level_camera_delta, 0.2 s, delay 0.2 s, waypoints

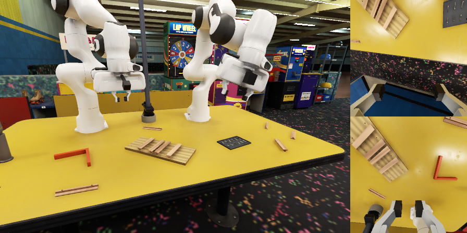R -220 149 707, 0 100 0, -87 0 -49, 22. L 222 112 627, -28 95 -9, 91 30 29, 80. Camera 401, 0 30 95, 100 -1 0

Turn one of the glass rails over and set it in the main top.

R534552583500470500500 L501525555485500547500
